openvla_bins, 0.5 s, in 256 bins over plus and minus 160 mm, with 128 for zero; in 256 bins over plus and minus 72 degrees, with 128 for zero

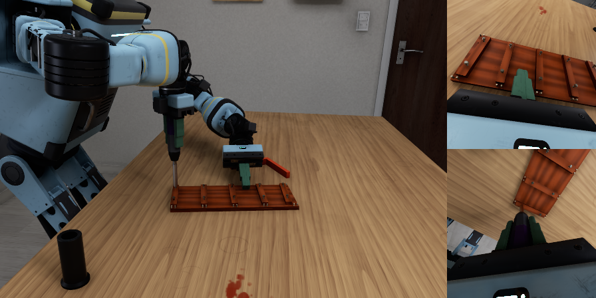R -123 -21 941, -1 95 32, 66 24 -71, 30. L 59 93 996, 6 75 -66, -100 2 -7, 0. Base. Camera 431, 1 -95 -32

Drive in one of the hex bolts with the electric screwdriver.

128 128 127 128 128 128 0 128 128 128 128 128 128 0 128 128 128
